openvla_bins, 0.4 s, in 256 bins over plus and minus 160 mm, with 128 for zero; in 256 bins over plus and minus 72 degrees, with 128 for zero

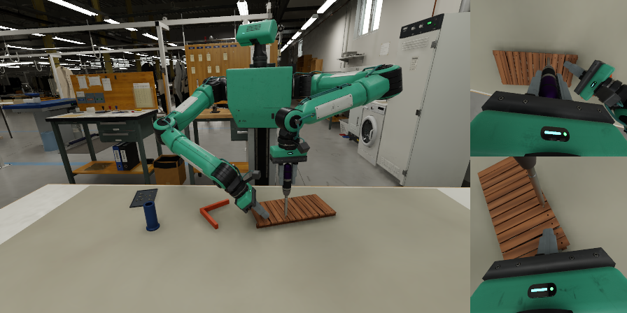R 109 210 824, 70 69 18, -9 34 -94, 0. L 176 82 775, 4 94 33, -100 7 -7, 29. Base. Camera 515, -4 -94 -33

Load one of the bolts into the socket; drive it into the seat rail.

128 128 128 128 128 128 1 129 129 128 128 128 128 1 128 128 128
